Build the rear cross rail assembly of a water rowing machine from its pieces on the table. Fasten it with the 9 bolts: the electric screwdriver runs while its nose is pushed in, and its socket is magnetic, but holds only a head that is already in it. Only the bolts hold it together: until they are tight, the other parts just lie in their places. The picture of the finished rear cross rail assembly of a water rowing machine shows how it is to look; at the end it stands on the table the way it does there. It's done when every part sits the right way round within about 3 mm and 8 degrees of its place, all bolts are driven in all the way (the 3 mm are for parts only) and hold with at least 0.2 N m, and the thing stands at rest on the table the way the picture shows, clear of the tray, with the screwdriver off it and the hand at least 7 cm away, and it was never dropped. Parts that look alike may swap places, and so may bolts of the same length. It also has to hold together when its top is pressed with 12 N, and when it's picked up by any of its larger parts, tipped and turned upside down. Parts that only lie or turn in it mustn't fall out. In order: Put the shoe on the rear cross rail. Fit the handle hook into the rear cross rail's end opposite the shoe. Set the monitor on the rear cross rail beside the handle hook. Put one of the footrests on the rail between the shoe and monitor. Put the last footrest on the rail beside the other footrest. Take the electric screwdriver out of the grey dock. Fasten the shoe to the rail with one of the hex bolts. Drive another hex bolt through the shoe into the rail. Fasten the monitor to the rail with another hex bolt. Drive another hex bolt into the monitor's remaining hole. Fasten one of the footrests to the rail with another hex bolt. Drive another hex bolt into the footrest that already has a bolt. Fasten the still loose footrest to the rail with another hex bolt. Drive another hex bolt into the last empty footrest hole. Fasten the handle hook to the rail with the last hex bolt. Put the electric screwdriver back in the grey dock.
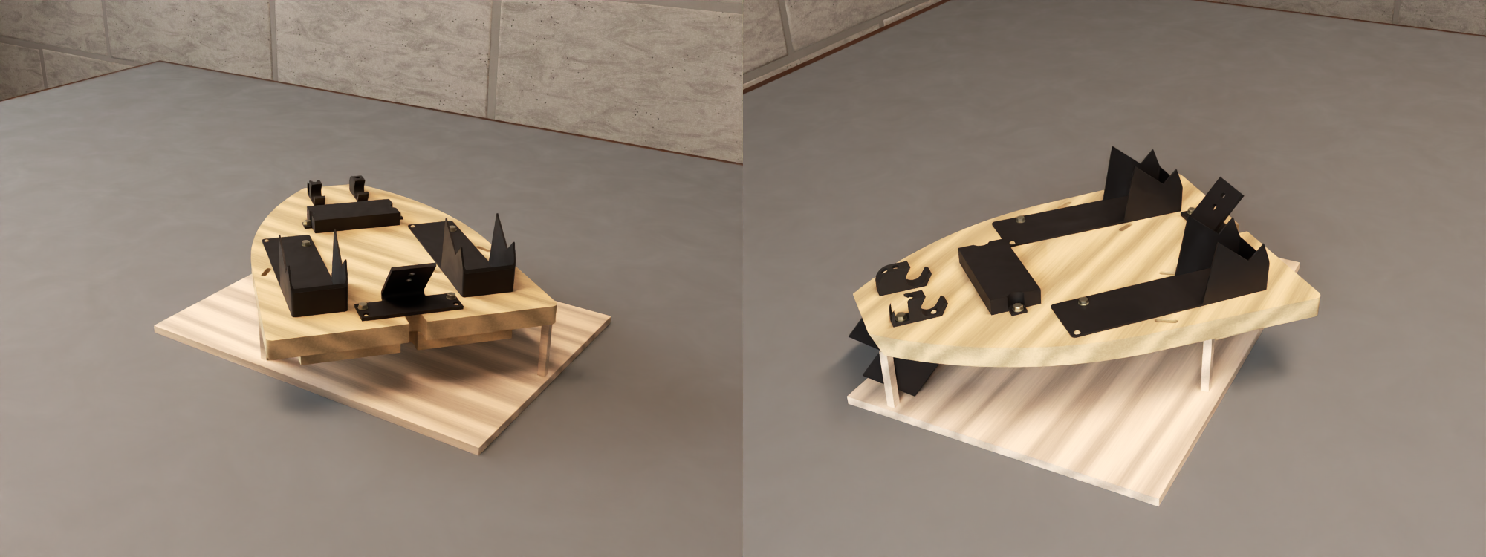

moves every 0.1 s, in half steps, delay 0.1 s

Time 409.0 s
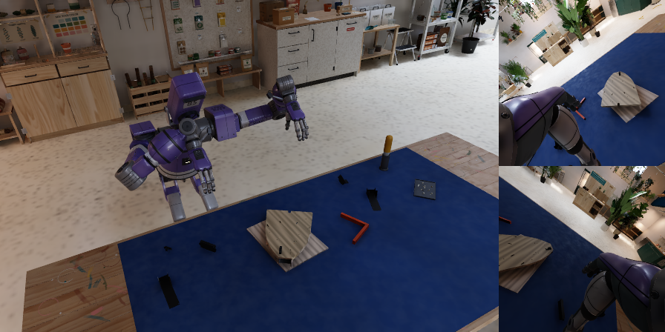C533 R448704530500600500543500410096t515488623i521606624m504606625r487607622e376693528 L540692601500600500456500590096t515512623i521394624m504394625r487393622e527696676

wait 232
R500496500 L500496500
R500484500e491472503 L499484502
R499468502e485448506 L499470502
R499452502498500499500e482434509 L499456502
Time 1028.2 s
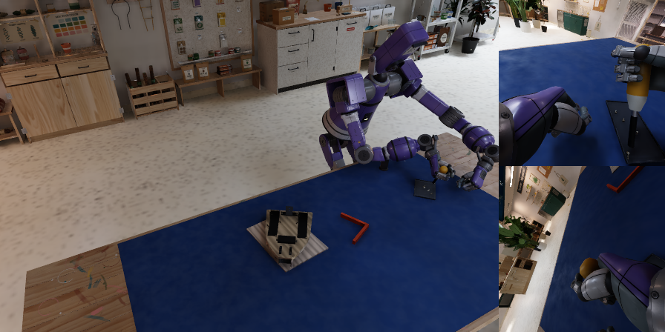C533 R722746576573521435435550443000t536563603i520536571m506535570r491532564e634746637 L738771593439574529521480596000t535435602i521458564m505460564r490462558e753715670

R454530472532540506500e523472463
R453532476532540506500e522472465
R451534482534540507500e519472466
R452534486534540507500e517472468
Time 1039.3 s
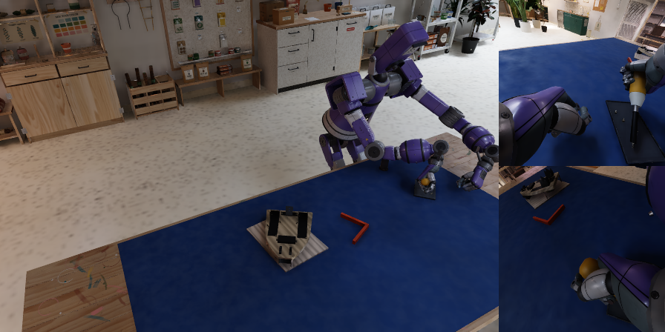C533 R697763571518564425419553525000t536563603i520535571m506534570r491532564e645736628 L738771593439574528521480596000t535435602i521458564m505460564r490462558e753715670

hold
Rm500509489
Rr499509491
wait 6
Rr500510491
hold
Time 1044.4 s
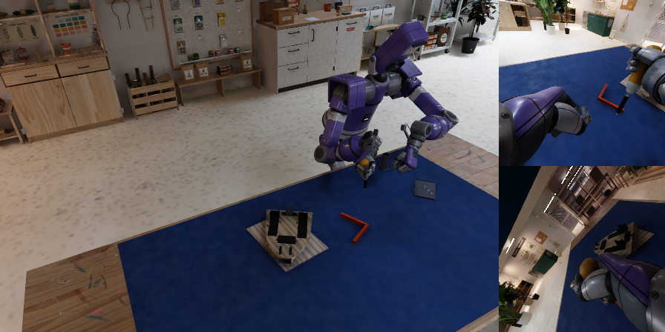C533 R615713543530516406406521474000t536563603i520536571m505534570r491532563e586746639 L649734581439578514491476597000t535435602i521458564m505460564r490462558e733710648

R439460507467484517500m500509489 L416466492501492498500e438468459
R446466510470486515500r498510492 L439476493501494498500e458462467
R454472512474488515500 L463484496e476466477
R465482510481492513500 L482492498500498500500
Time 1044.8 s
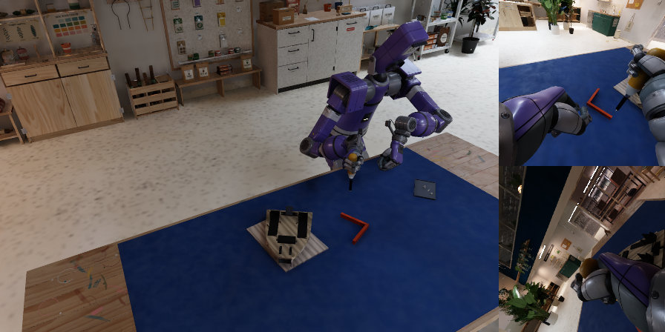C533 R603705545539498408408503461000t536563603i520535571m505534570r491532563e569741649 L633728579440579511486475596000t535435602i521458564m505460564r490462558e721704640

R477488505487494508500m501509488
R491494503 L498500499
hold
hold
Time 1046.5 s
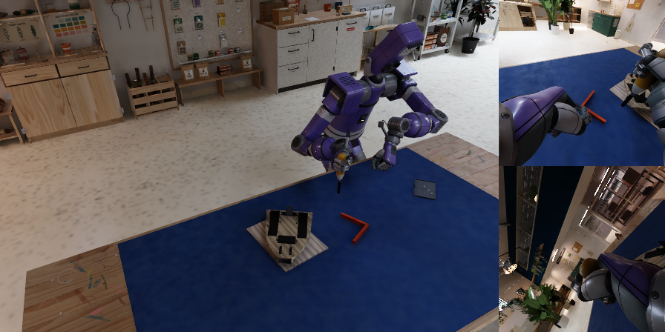C533 R592703542543492410410495457000t536563603i520536571m506535570r491532564e558739653 L624728575439579511485475596000t535435602i521458564m505460564r490462558e713702635

B500472500
B500469500
B499467500
B499465500
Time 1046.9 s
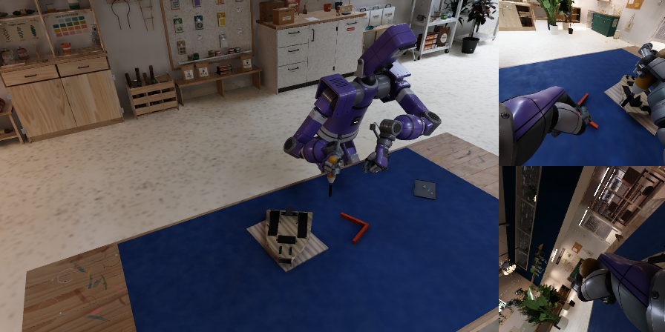C533 R579703536543492410410495457000t536563603i520536571m506535570r491532564e544739646 L612728569439579511485475596000t535435602i521458564m505460564r490462558e699702628

B500463500
B500462500
L500500500 B500461500
B500460500
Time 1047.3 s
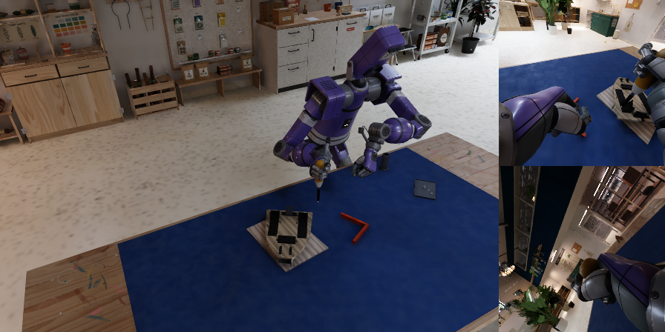C533 R567703530543492410410495457000t536563603i520536571m506535570r491532564e534739641 L599728563440579511485475596000t535435602i521458564m505460564r490462558e689702623

B500459499
B500459499
Rr499509489 B500460500
B500459500
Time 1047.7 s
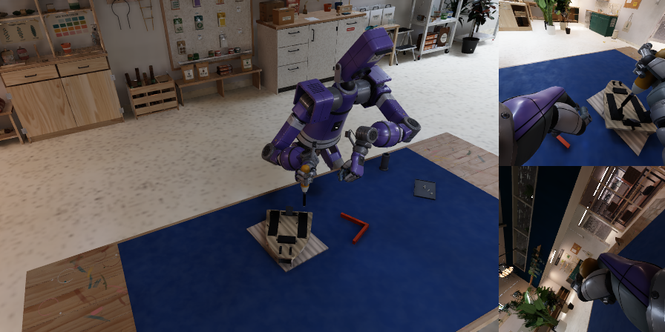C533 R551703523543492410410495458000t536563603i520536571m506535570r491532564e519739634 L584728556440579511485475596000t535435602i521458564m505460564r490462558e674702616

B499461500
B499462500
B500463500
B500465500
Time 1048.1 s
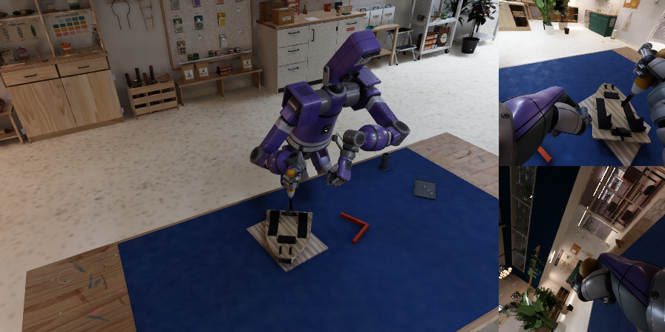C533 R536703516543492410410495458000t536563603i520536571m506534570r491532564e504739627 L569727549440579511485475596000t535435602i521458564m505460564r490462558e659702609

B500467500
R502498501 B500469500
B500471500
B500474500
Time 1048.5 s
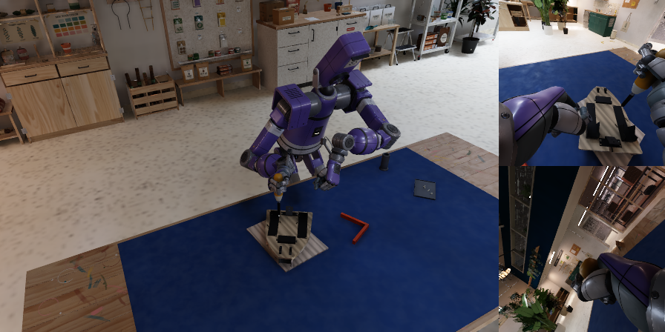C533 R524703510543492410410495458000t536563603i520536571m506534570r491532564e491739620 L557728543440579511485475596000t535435602i521458564m505460564r490462558e646702602

B500477500
B500480500
B500483500
B500487500
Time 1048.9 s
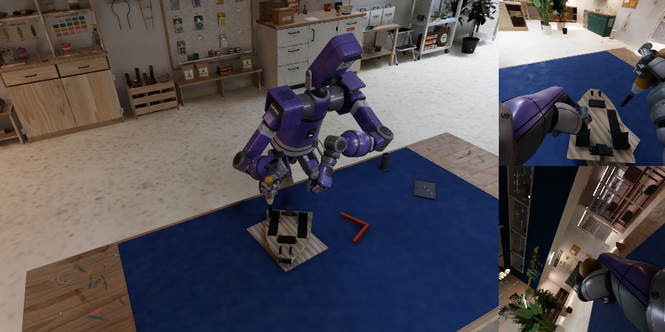C533 R516703506543492410410495458000t536563603i520536571m506534570r491532564e482739616 L549728538440579511485475596000t535435602i521458564m505460564r490462558e637702598

B500490500
B500494500
hold
hold
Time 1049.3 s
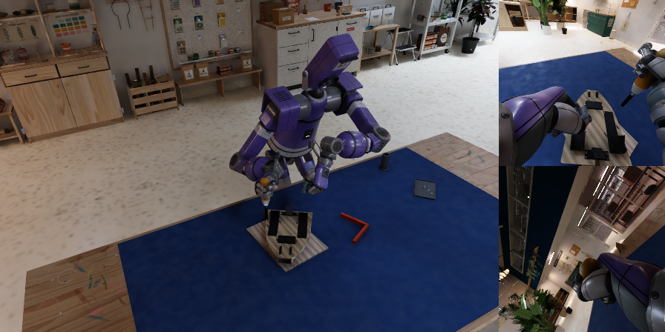C533 R512703504543492410410495458000t536563603i520536571m506534570r491532564e478739614 L545728537440579511485475596000t535435602i521458564m505460564r490462558e633702596

hold
hold
hold
hold
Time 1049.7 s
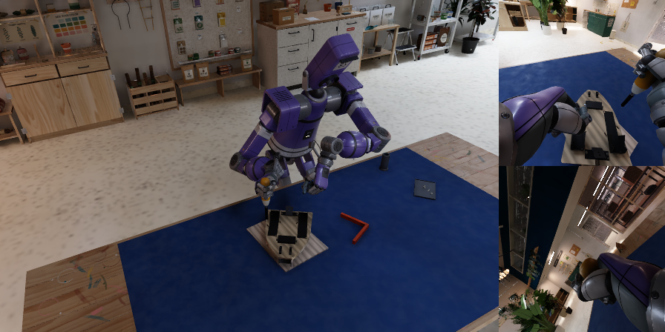C533 R513703504543492410410495458000t536563603i520536571m506534570r491532564e478739614 L545727537439579511485475596000t535435602i521458564m505460564r490462558e633702596

hold
hold
hold
hold
hold
Ri501509487
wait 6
Rr500509489
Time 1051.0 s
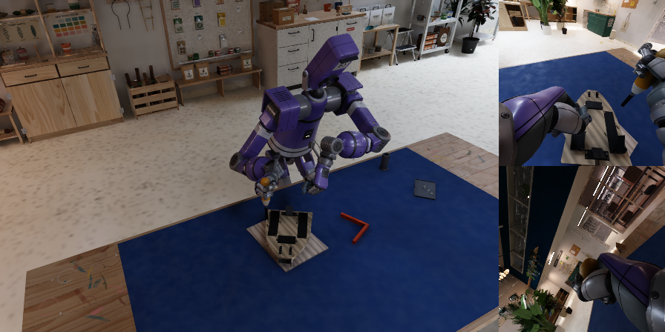C533 R513703504543492410410495458000t536563603i519536571m506535570r491532564e478739614 L545728537439579511485475596000t535435602i521458564m505460564r490462558e633702596

R502500501
R510504503
R515512507i502509487
R515524507
R510534503
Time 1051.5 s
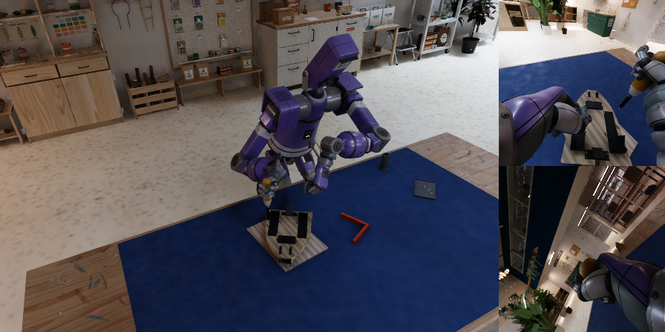C533 R515705505543492410410495458000t536563603i520536570m506534570r491532564e480741615 L545728537440579511485475596000t535435602i521458564m505460564r490462558e633702596

R504542501
R501544503
R499540502
R499534502
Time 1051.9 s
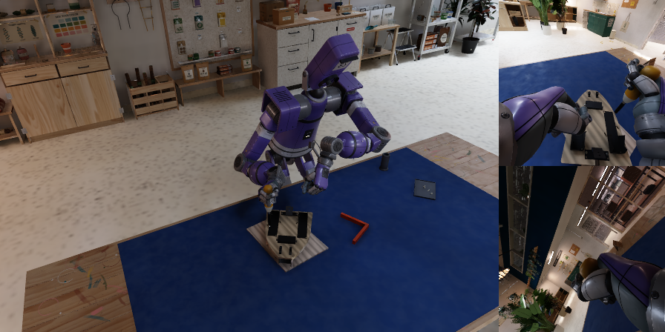C533 R515713505543492410410495458000t536563603i520536570m506534570r491532564e483743619 L545728537440579511485475596000t535435602i521458564m505460564r490462558e633702596

R500528500r499508489
R502518501502500501500m499510490
hold
hold
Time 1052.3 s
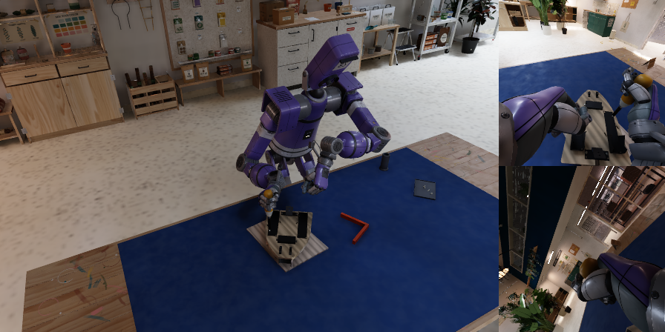C533 R516718505543492410410495458000t536563603i520536570m505534570r491532563e485745622 L545728537440579511485475596000t535435602i521458564m505460564r490462558e633702596

hold
Rm500510490
hold
hold
Rr499509489
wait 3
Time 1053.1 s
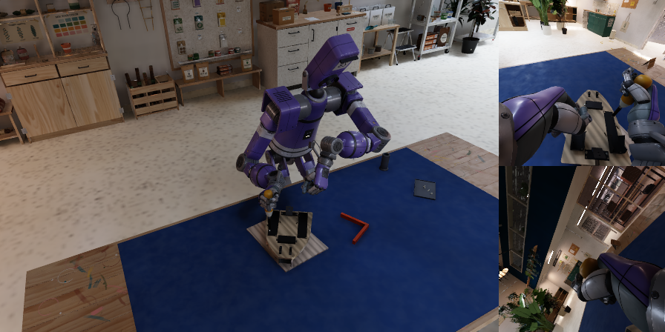C533 R516718505543492410410495458000t536563603i520536570m505534570r491532563e485745622 L545728537439579511485475596000t535435602i521458564m505460564r490462558e633702596

Rm501510490
Ri501509487
R500502500
R499504497
R499506497
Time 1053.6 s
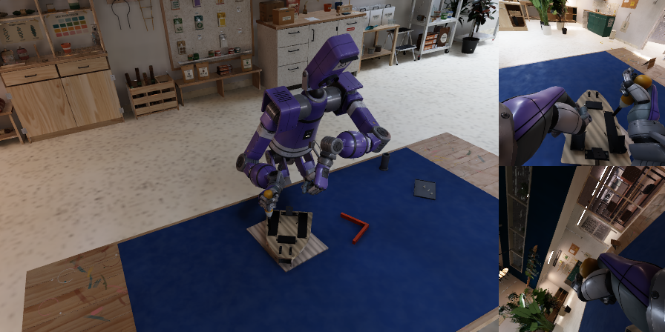C533 R515719505543492410410495458000t536563603i520536570m506535570r491532563e485745622 L545728537439579511485475596000t535435602i521458564m505460564r490462558e633702596

R500508500
R500510500m500510490
R500510500
R500510500
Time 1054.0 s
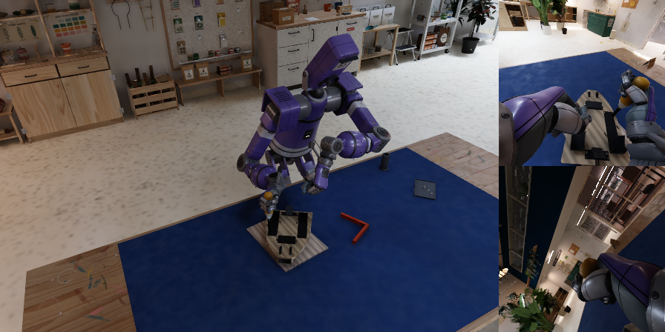C533 R515721505543492410410495458000t536563603i520536570m506535570r491532563e486745622 L545727537440579511485475596000t535435602i521458564m505460564r490462558e633702596

R500508500r499509490
R500498500
hold
hold
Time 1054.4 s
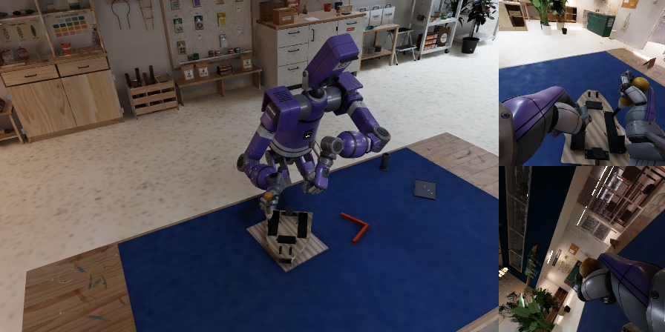C533 R516721505543493410410495458000t536563603i520536570m506535570r491532564e486745622 L545728537439579511485475596000t535435602i521458564m505460564r490462558e633702596

hold
Rm499510490
hold
R500500500
R500504500
R500508500
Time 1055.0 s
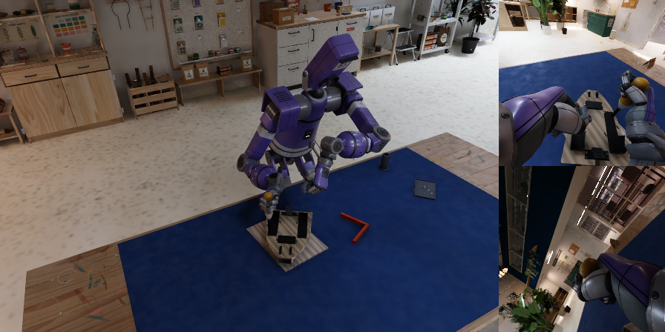C533 R515721505543492410410495458000t536563603i520536570m505535570r491532564e486745622 L545727537440579511485475596000t535435602i521458564m505460564r490462558e633702596

R500512500
hold
Rm500509490
hold
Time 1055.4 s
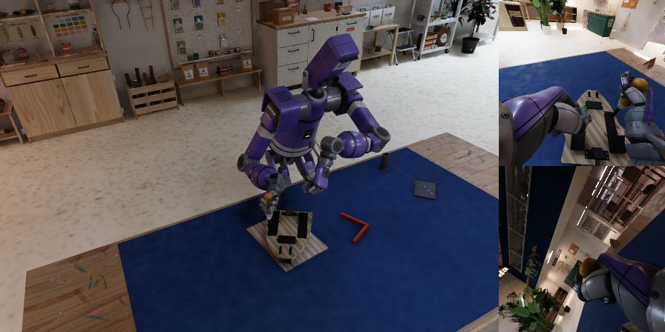C533 R516722505543493410410495458000t536563603i520536570m505535570r491532564e486745623 L545727537439579511485475596000t535435602i521458564m505460564r490462558e633702596

R499508502
hold
Rm501509490
R498508499
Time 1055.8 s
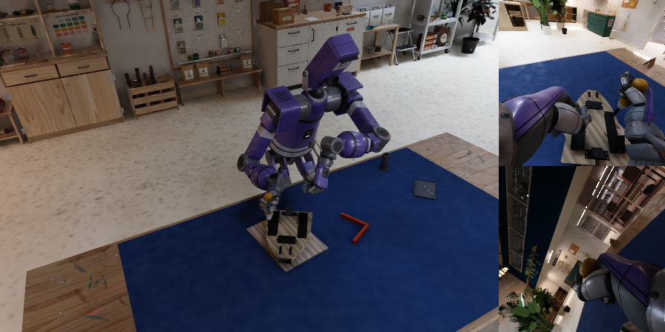C533 R516722505543493410410494458000t536563603i520536570m505535570r491532564e486745623 L545727537439579511485475596000t535435602i521458564m505460564r490462558e633702596

hold
R498508499
Rr499509489
hold
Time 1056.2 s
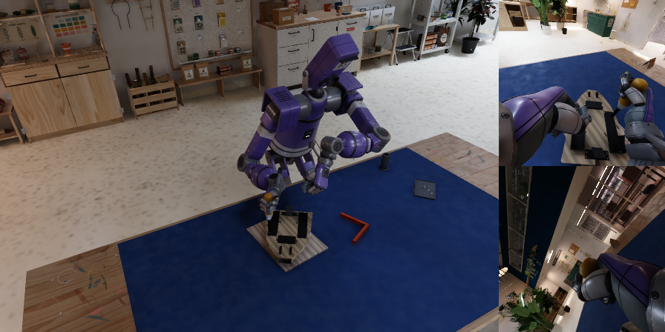C533 R516722505543493410410494458000t536563603i520536570m506535570r491532564e486745623 L545727537439579511485475596000t535435602i521458564m505460564r490462558e633702596

R499508502
Rm499509490
hold
R498510499i502509488
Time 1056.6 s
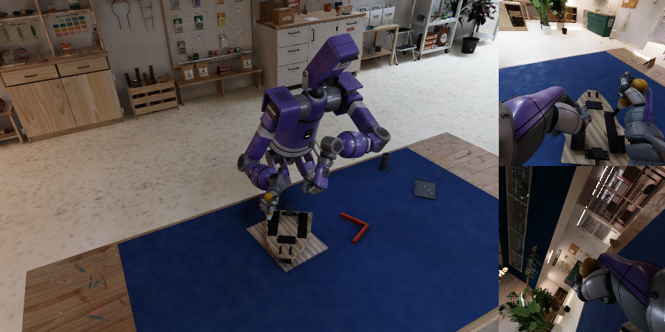C533 R516722505543493410410494458000t536563603i520536570m505534570r491532564e487745623 L545727537439579511485475596000t535435602i521458564m505460564r490462558e633702596

hold
hold
hold
Ri501509488
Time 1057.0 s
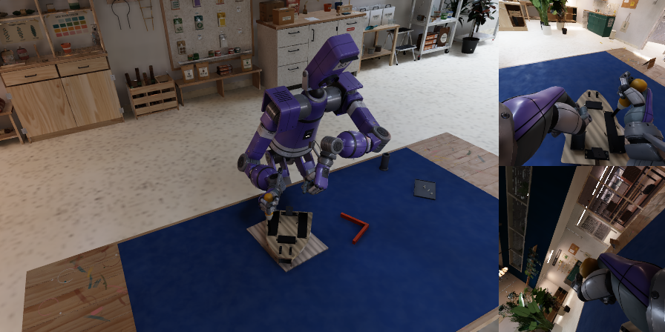C533 R516722505543493410410494458000t536563603i520536570m505534570r491532564e487745623 L545727537439579511485475596000t535435602i521458564m505460564r490462558e633702596

hold
hold
hold
hold
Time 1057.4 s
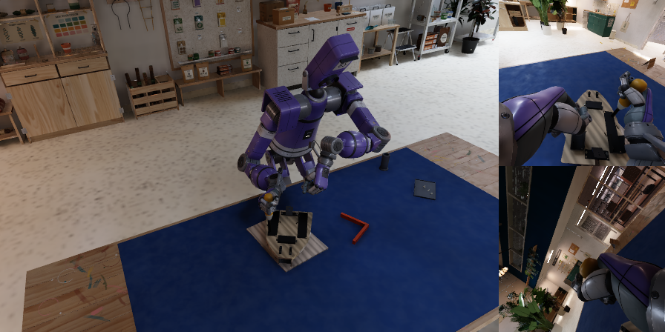C533 R516722505543493410410494458000t536563603i520536571m505535570r491532564e487745623 L545727537439579511485475596000t535435602i521458564m505460564r490462558e633702596

Re475484494
hold
hold
R499510502
